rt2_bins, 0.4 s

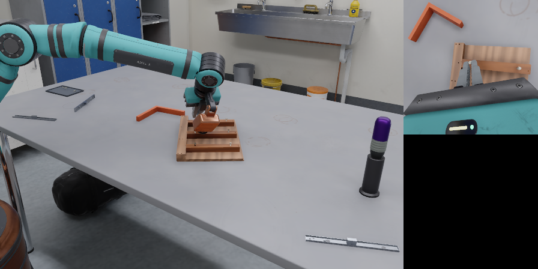R 892 -337 56, 11 56 -82, 97 -26 -4, 6. Base. Camera 251 -1391 526, 49 77 -41, 85 -53 -1

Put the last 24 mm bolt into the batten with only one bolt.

0 128 128 126 128 128 128 255 128 128 128
